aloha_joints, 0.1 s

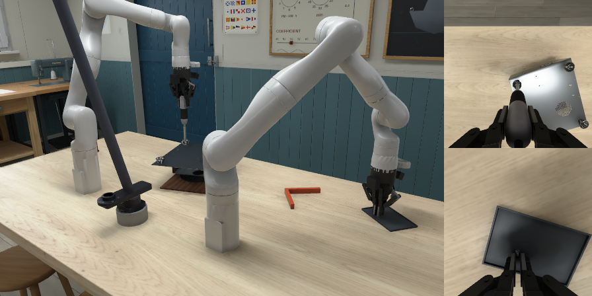R joints -42 48 -7 90 8 43 9, 473 -645 28, 0 0 -100, -37 -93 0, 6. L joints 0 19 -30 88 10 75 -31, 453 174 298, 0 0 -100, 0 -100 0, 31. Camera -679 -907 599, 75 58 -31, 61 -79 -2
[-0.008, 0.335, -0.531, 1.534, 0.173, 1.317, -0.543, 0.36, -0.731, 0.837, -0.130, 1.574, 0.141, 0.745, 0.160, 0.07]

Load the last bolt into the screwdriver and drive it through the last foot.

[-0.007, 0.334, -0.531, 1.533, 0.174, 1.319, -0.544, 0.25, -0.731, 0.836, -0.129, 1.575, 0.141, 0.744, 0.159, 0.10]
